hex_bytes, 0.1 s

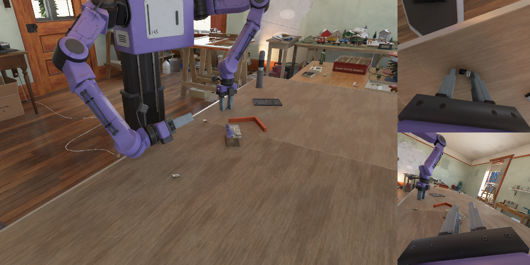R -41 371 853, 82 -17 55, 43 -45 -78, 24. L 137 512 1312, 0 100 0, 87 0 49, 37. Base. Camera 524, 0 45 89, 100 0 0

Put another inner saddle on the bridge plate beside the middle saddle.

800800800800800800BEF8008008008008008009BE800800800
